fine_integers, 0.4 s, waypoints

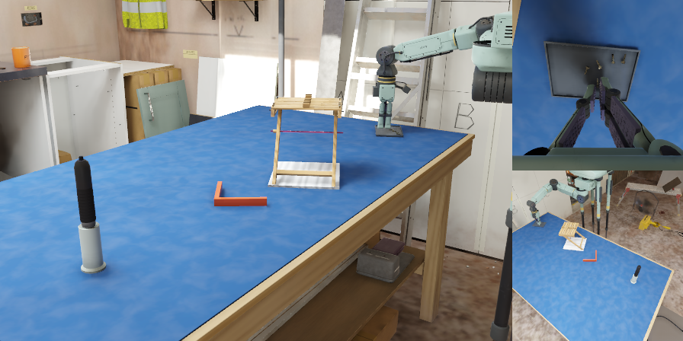R 674 -352 35, 0 0 -100, -51 86 0, 6. Base. Camera -122 1554 529, 56 -77 -32, -81 -58 -1
67378,-35208,3494,8232,-30305,2,630,0,0,0

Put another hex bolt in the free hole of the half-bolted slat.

67991,-28530,7525,13921,-28121,-126,471,8,11,0
